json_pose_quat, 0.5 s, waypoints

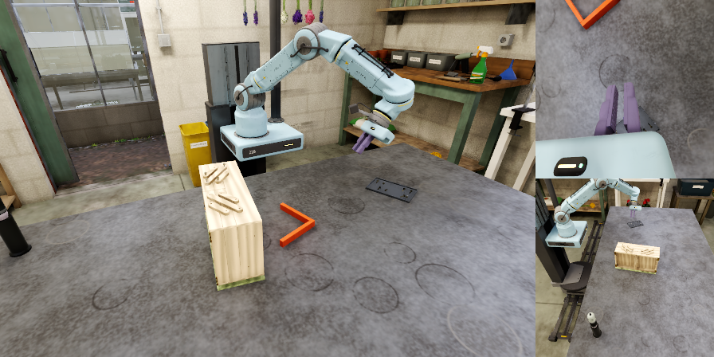R 623 142 172, -6 -61 -79, -100 10 0, 10. Base. Camera 1268 -449 521, -81 35 -48, 41 91 -2
{"arm": {"position": [0.623, 0.142, 0.172], "rotation": [0.240, 0.637, -0.700, 0.215], "gripper": 0.010}, "base": [0.000, 0.000, 0.000]}

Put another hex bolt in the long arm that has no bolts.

{"arm": {"position": [0.623, 0.282, 0.032], "rotation": [0.274, 0.720, -0.509, 0.384]}}
